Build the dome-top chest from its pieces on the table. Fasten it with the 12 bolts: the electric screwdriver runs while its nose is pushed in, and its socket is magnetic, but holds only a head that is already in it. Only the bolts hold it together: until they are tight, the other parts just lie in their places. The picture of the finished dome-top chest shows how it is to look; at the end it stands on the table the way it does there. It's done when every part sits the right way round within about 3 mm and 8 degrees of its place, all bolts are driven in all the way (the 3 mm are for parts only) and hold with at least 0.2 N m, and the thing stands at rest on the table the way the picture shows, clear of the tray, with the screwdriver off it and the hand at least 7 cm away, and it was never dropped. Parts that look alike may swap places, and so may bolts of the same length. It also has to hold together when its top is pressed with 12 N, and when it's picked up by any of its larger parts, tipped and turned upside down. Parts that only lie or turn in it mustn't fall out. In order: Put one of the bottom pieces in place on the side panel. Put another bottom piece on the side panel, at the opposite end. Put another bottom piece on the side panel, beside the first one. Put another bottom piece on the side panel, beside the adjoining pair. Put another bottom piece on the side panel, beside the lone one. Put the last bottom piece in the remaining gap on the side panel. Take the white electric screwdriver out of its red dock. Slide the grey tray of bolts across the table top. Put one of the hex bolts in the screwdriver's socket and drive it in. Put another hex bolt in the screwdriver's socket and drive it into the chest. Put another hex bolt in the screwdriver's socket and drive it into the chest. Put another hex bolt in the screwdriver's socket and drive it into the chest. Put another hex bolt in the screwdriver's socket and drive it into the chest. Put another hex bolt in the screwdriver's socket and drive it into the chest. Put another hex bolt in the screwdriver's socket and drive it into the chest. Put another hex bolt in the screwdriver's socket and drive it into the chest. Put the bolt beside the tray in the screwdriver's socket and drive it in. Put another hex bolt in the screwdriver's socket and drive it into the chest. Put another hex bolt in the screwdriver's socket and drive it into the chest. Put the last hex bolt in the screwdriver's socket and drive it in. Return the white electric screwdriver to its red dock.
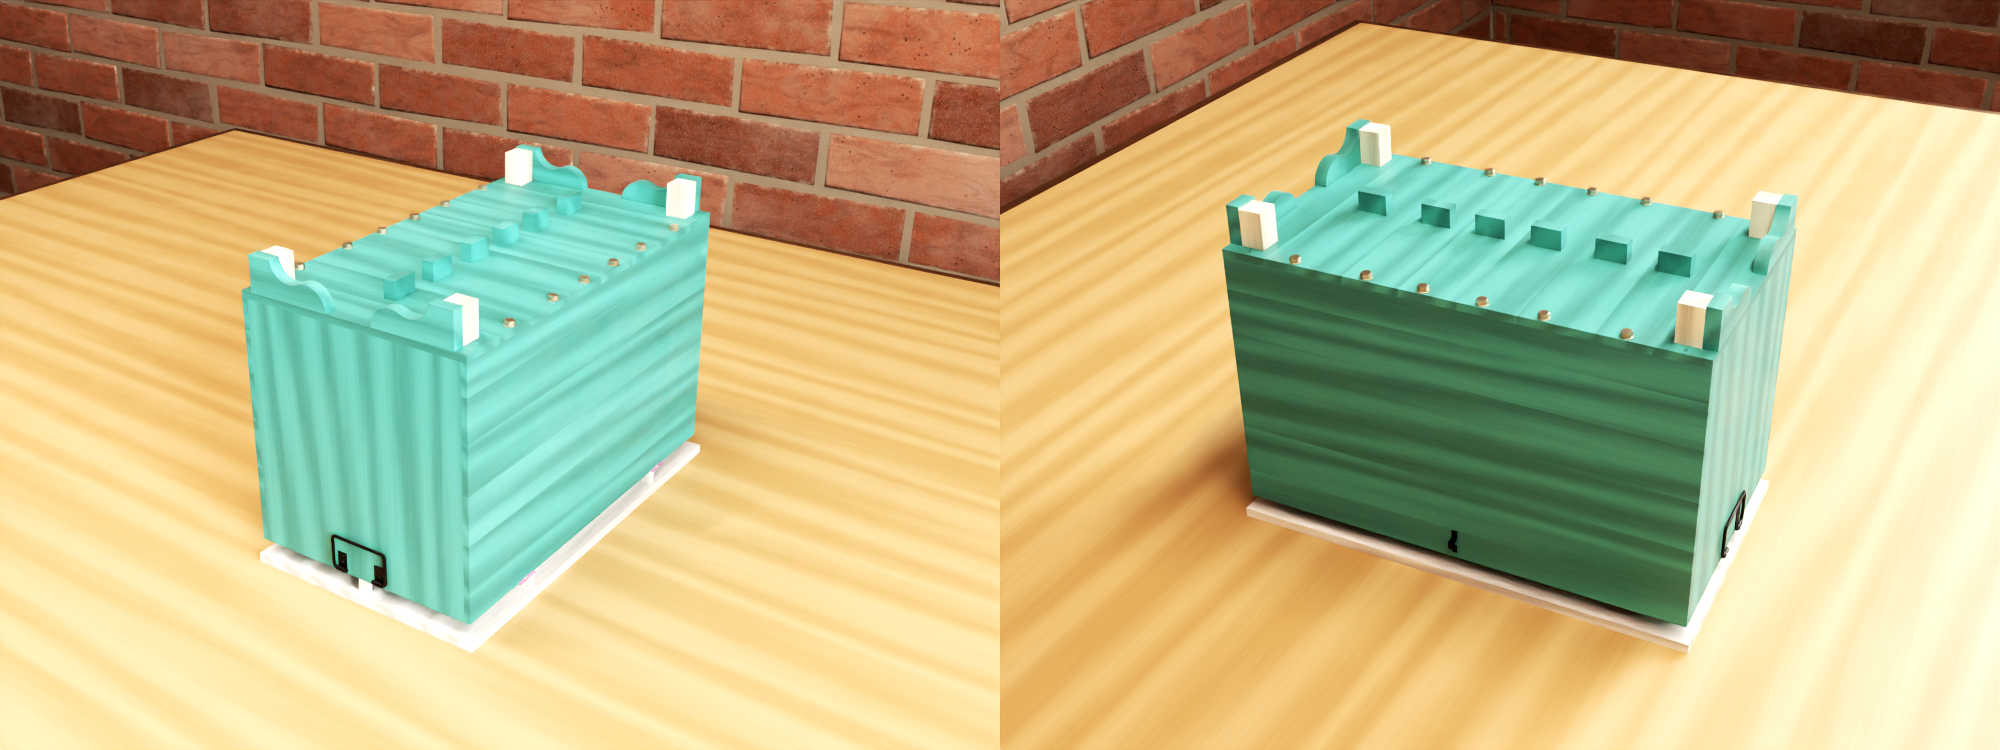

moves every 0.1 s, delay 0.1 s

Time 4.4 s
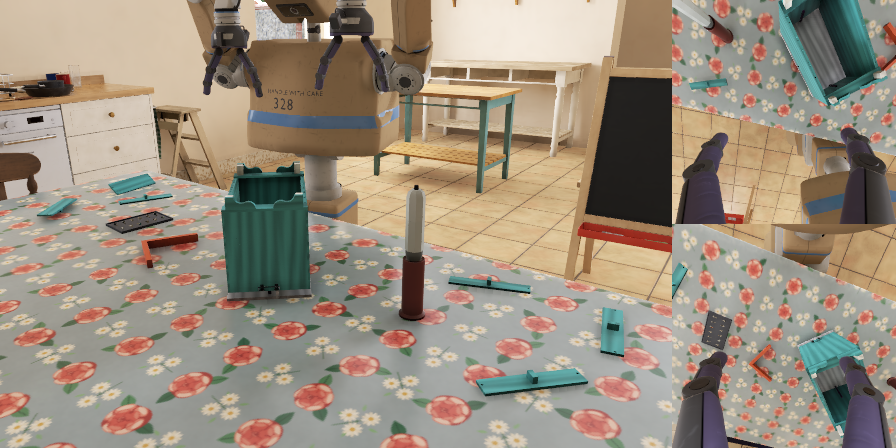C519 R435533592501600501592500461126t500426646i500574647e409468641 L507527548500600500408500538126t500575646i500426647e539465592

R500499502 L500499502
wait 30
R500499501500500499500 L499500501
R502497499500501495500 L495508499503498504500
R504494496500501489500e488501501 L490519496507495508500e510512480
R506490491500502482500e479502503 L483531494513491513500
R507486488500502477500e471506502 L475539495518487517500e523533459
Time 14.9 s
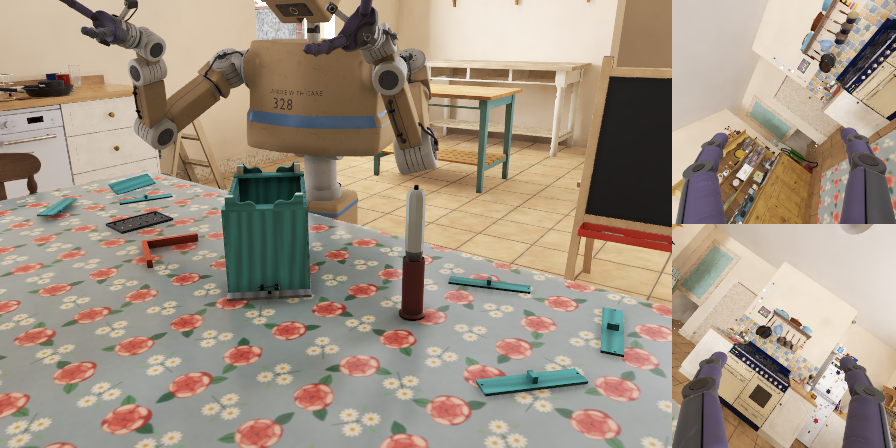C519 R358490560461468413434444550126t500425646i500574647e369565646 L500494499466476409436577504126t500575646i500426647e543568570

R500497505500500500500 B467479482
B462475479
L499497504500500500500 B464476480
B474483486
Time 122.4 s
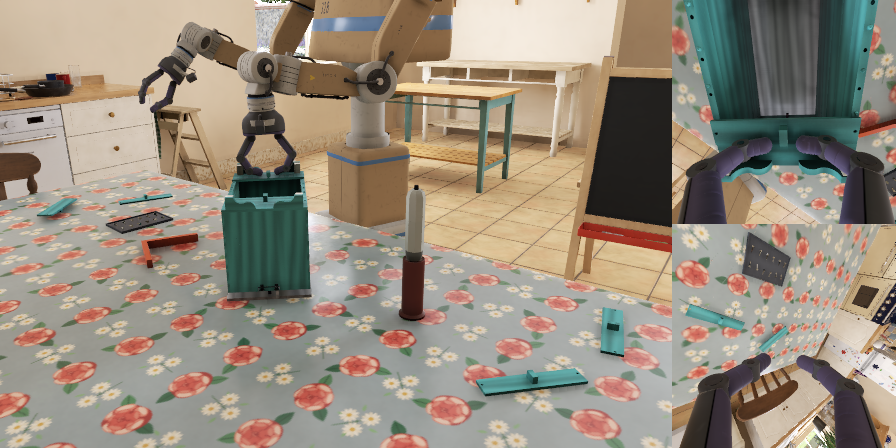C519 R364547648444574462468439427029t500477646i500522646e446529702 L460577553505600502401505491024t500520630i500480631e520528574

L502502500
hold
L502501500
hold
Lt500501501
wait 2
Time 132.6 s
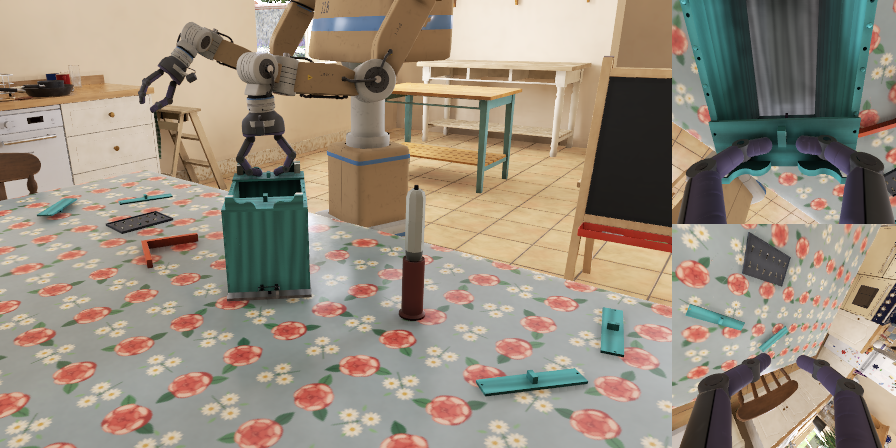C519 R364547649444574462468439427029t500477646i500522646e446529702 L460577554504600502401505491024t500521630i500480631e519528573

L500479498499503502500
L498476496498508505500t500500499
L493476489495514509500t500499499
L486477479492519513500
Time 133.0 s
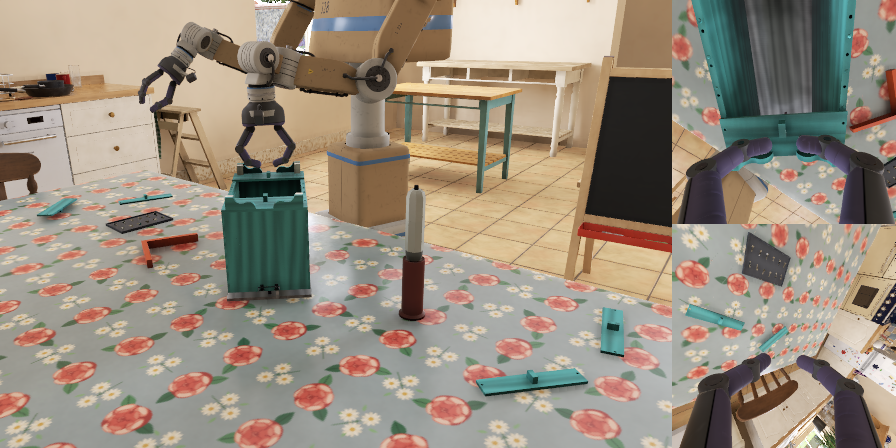C519 R364547648444574462468439427029t500477646i500522646e446529702 L459570552500600500400500498025t500521631i500480631e521528570

L480478471490522516500
L478480467488523516500
L477481465486523515500
L475482464484523515500
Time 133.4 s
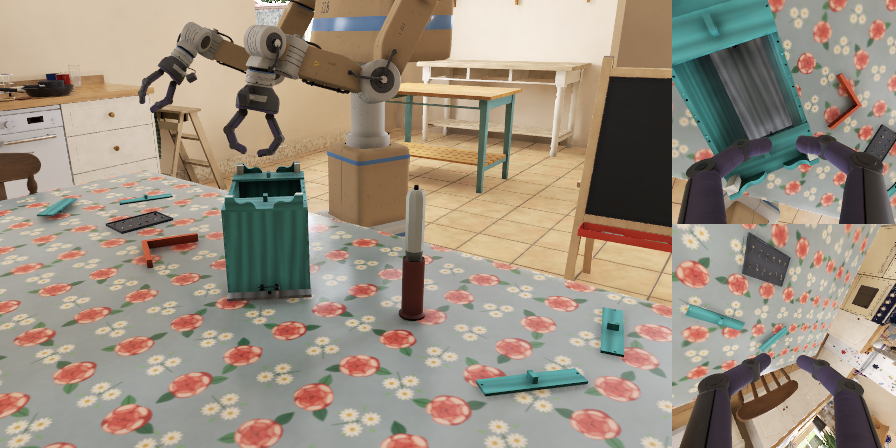C519 R364547648444574462468439427029t500477646i500522646e446529702 L451562542481598490405484525024t500520630i500480631e521528570

L474483465483522514500
L473482465482522514500
L473482467481520513500
L475483471481518512500
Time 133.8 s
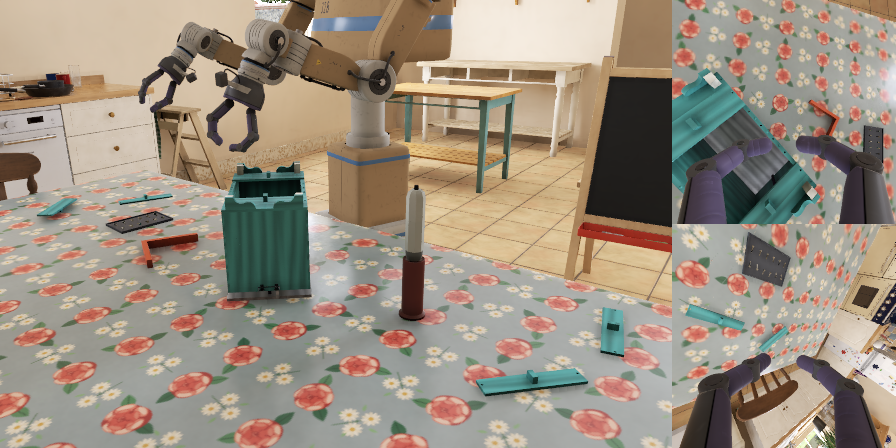C519 R364547648444574462468439427029t500477646i500522646e446529702 L440555526458588479422477558024t500520630i500480631e517527573

L481485479484514509500
L487488487487510507500
L493491493492506505500
hold
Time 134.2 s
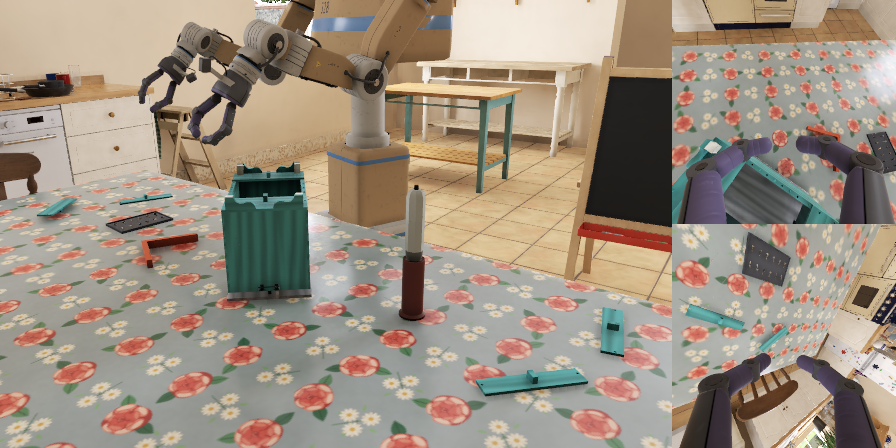C519 R364547648444574462468439427029t500477646i500522646e446529702 L431550517443576471439484577024t500520630i500480631e514525576

L501497500499500501500
hold
L501499500
hold
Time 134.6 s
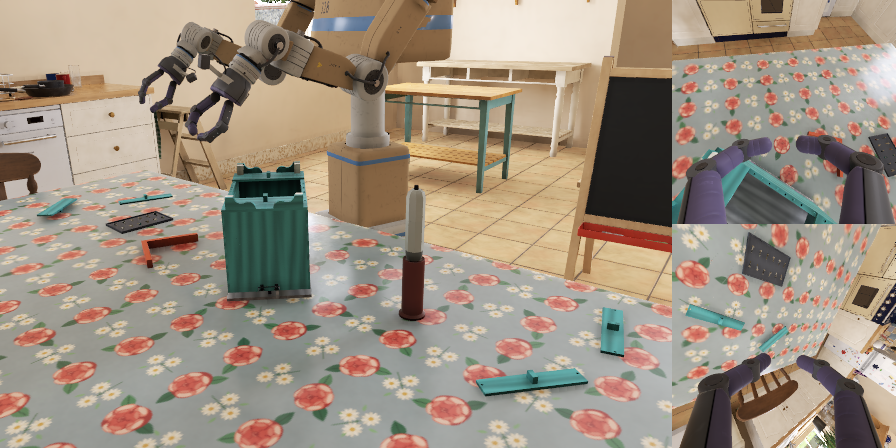C519 R364547648444574462468439427029t500477646i500522646e446529702 L430549516441574469441485579024t500520630i500480631e514526577

hold
hold
B502495506
B507485519
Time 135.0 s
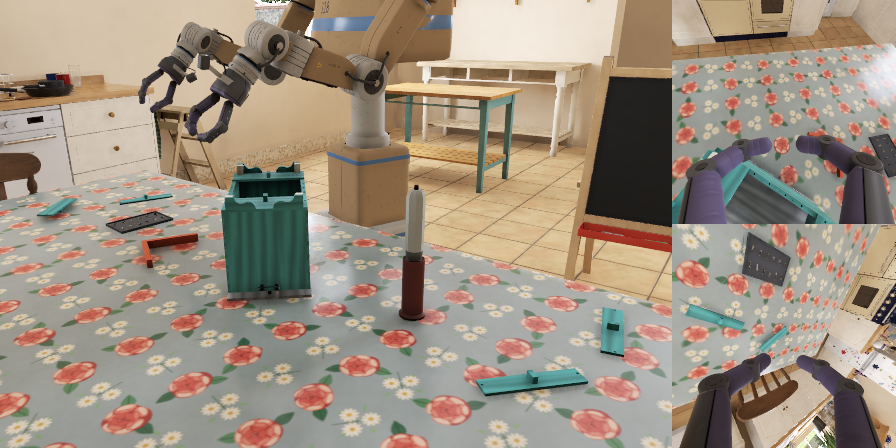C519 R364547648445574462469439427029t500477646i500522646e445529702 L431549515441574469440485579024t500520630i500480631e514526577

B513476532
B514475534
B508483522
B505488515
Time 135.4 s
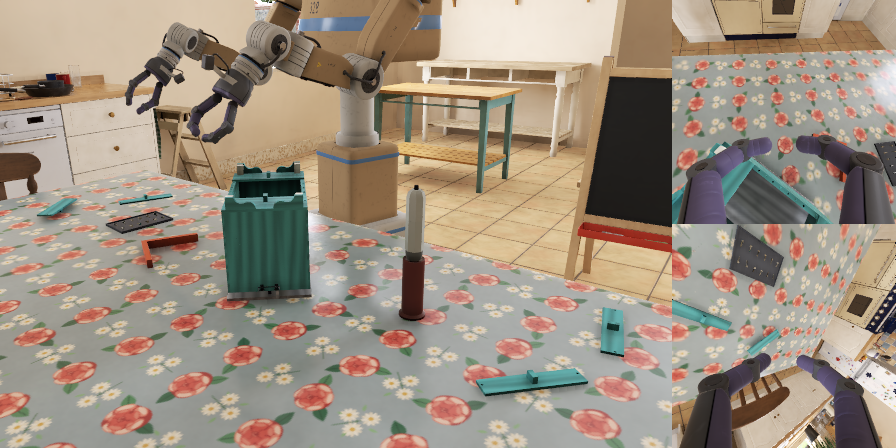C519 R356548641448574458474439425029t500477646i500522646e435529701 L432549514443574464434485574024t500520630i500480631e512525581

B508482522
B511474533
B511474533
B507483521
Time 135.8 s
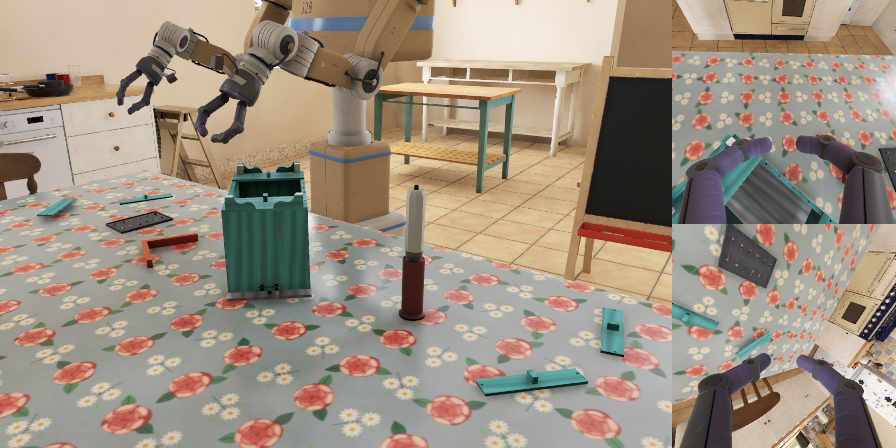C519 R352547634451574454480439423029t500477646i500522646e426529700 L437549513446574461429485569024t500520630i500480631e510526585

B505487515
B507481523
B510473533
B509475531
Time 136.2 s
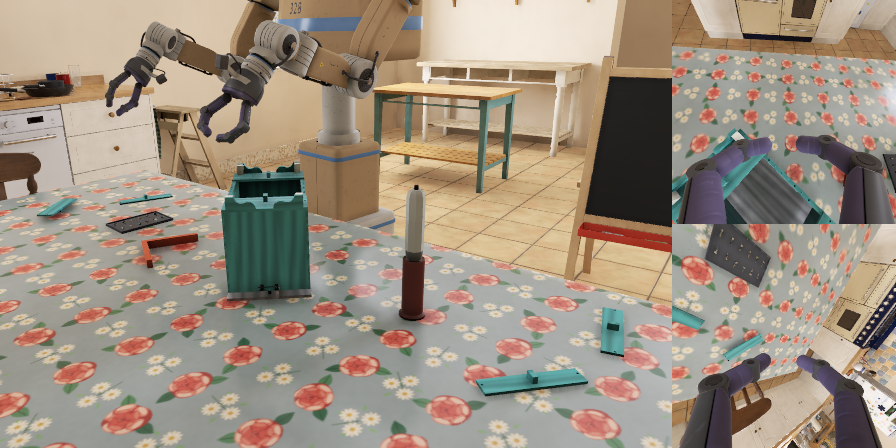C519 R347547627454574451486439422029t500477646i500522646e413529698 L441549513449574457424484563024t500520630i500480631e507526591

B505484519
B504487516
B505481524
B508473533
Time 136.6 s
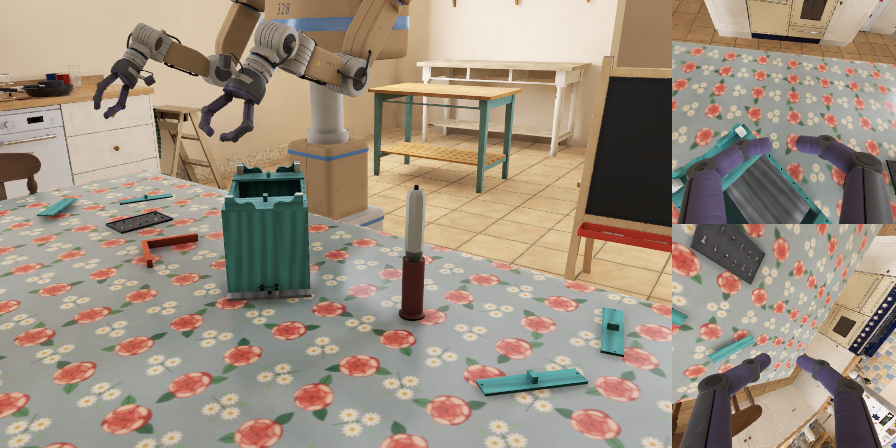C519 R342547623457574448490439421029t500477646i500522646e407529697 L442549513451574454421485560024t500520630i500480631e505526594

B507474532
B504485518
hold
hold
